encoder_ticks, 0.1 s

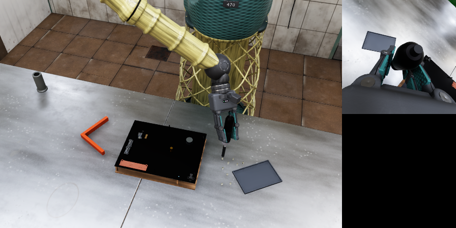R joints 109 26 48 124 36 50 -77, 687 18 913, 59 25 -77, 38 -92 -1, 29. Torso joints 695. Base. Camera 1410 -82 1762, -68 -9 -73, -13 99 0
3293,2342,2598,3458,2456,2622,1172,29,695,0,0,2048

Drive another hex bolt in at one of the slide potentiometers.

3304,2350,2586,3457,2447,2575,1137,0,695,0,0,2048
